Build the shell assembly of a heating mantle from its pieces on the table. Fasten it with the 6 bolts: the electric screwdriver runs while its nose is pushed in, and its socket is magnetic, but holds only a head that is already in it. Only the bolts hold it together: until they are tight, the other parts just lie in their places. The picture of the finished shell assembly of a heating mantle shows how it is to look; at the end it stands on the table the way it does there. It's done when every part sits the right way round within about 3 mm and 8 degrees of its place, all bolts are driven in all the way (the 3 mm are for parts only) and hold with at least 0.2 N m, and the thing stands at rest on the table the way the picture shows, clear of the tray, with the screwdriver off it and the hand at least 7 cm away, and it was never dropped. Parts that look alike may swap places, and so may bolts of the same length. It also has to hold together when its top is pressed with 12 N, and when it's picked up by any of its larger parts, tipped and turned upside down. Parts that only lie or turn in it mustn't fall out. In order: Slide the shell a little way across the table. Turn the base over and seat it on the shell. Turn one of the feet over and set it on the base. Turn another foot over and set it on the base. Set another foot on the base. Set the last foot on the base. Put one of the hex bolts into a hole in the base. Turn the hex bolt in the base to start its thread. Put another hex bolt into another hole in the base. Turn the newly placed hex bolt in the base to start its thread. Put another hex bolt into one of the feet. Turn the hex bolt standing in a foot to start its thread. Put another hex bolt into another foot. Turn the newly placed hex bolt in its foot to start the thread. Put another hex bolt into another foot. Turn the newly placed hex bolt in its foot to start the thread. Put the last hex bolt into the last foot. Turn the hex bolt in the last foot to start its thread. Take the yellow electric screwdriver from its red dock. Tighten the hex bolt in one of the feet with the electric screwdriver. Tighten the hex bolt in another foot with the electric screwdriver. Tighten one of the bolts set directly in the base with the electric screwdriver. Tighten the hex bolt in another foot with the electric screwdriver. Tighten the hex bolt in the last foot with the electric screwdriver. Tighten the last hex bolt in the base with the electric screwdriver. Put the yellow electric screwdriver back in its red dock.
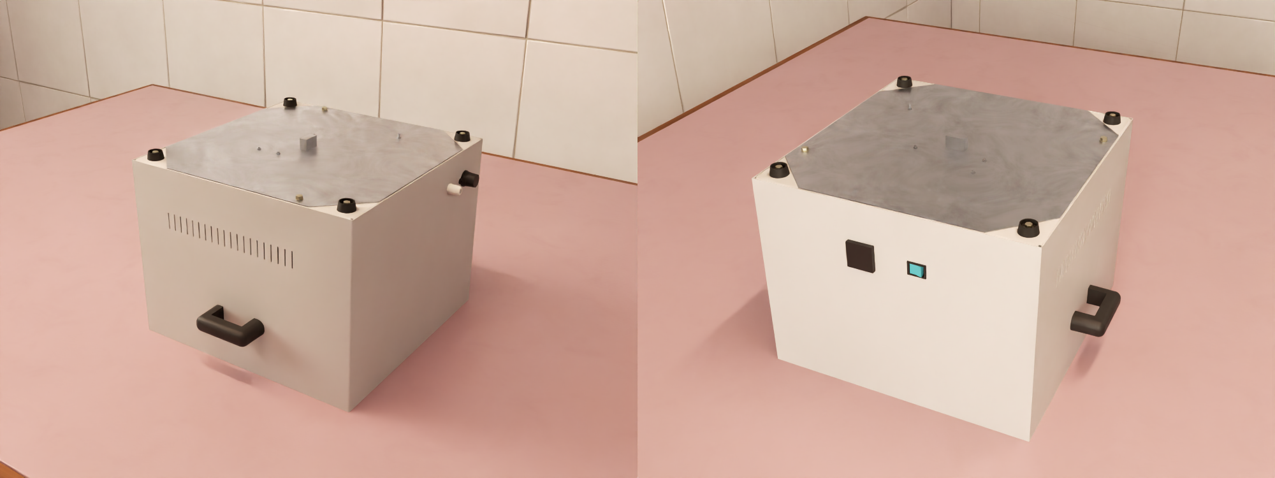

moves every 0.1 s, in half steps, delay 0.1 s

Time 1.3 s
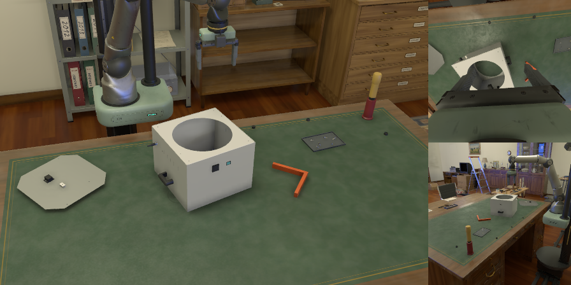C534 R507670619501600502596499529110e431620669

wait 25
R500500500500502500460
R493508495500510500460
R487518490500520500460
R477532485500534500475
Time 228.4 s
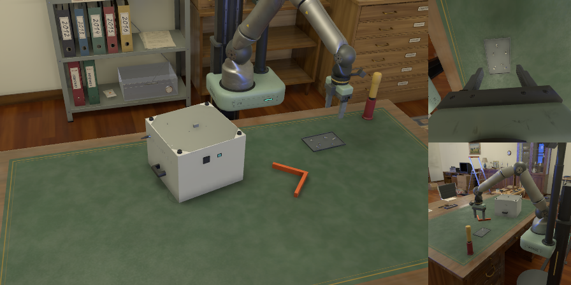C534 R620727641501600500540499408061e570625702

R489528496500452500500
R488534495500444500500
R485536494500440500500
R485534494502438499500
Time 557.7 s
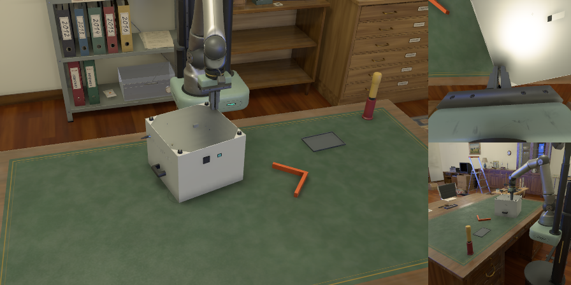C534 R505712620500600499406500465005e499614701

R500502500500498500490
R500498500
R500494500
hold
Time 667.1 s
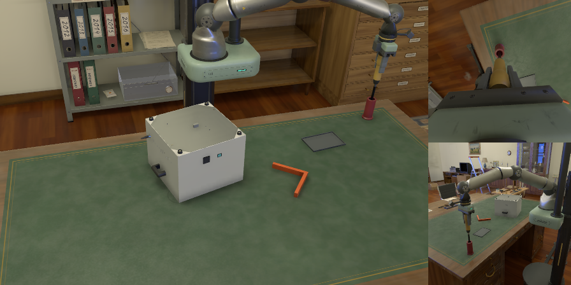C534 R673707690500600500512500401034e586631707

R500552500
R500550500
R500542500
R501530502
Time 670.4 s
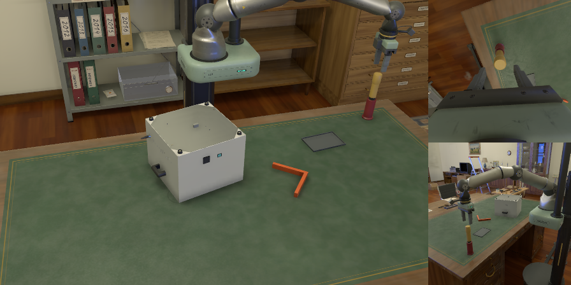C534 R673702690500600500512500401062e586630709

hold
hold
hold
hold
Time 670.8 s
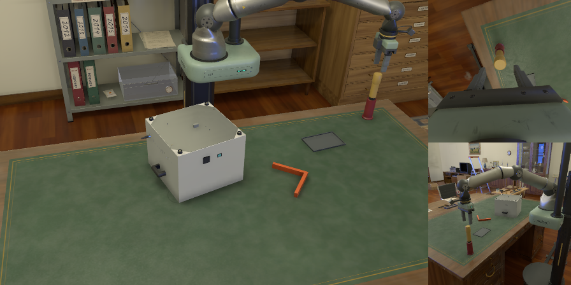C534 R673702690500600500512500401062e586630709

done
